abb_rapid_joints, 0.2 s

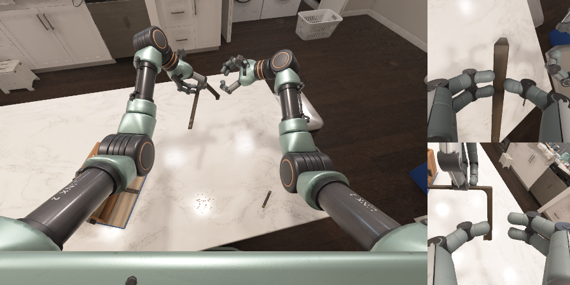R joints 44 -3 66 49 -76 3, 721 -30 337, 42 77 -49, 88 -20 43, 23, tips 0 -21 129, 12 19 131, -12 20 131. L joints 52 -7 62 24 -98 88, 686 59 309, 18 -50 -85, -28 -85 44, 11, tips 0 15 129, 12 -13 131, -12 -13 131. Torso joints 796. Base. Head 0 56. Camera 127 0 785, 56 0 -83, 0 -100 0
T_ROB_R: MoveAbsJ [43.6,-3.4,66.3,48.8,-75.9,3.0], vmax, fine, tool0;
T_ROB_R: g_MoveTo 22.8;
T_ROB_R: Set_thumb [0.0,-20.5,129.2];
T_ROB_R: Set_index [11.5,19.3,130.7];
T_ROB_R: Set_middle [-11.5,19.6,130.6];
T_ROB_L: MoveAbsJ [51.8,-7.3,61.6,24.2,-98.1,88.1], vmax, fine, tool0;
T_ROB_L: g_MoveTo 11.2;
T_ROB_L: Set_thumb [0.0,15.0,129.5];
T_ROB_L: Set_index [11.5,-13.2,130.7];
T_ROB_L: Set_middle [-11.5,-13.3,130.6];
Set_torso [795.9];
Set_base [0.0,0.0,0.0];
Set_head [0.1,56.0];

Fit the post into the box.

T_ROB_R: Set_thumb [0.0,-21.0,129.2];
T_ROB_R: Set_index [11.5,19.2,130.6];
T_ROB_R: Set_middle [-11.5,19.7,130.5];
T_ROB_L: MoveAbsJ [55.1,-6.4,54.5,19.8,-102.8,89.4], vmax, fine, tool0;
T_ROB_L: g_MoveTo 0.0;
T_ROB_L: Set_thumb [0.0,9.1,126.3];
T_ROB_L: Set_index [11.5,-8.3,128.5];
T_ROB_L: Set_middle [-11.5,-8.6,128.4];
Set_base [0.0,-0.1,0.0];
Set_head [0.1,56.1];
